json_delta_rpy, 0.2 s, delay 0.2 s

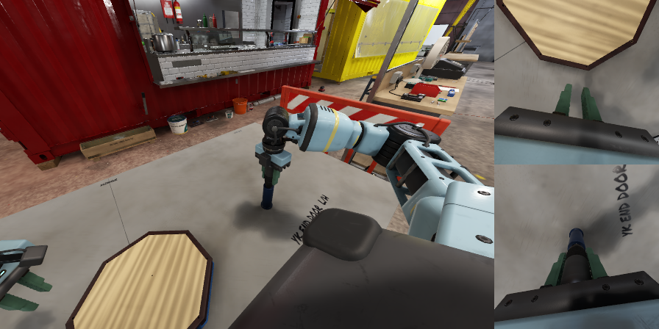R 454 -402 149, -1 0 -100, -100 0 1, 36. L 541 198 131, 0 0 -100, -77 64 0, 20. Base. Head -41 38. Camera 186 -58 545, 59 -52 -62, -66 -75 0

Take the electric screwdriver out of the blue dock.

{"right": {"position": {"x": 1.1, "y": 0.0, "z": 28.3}, "grip": 0.00}}
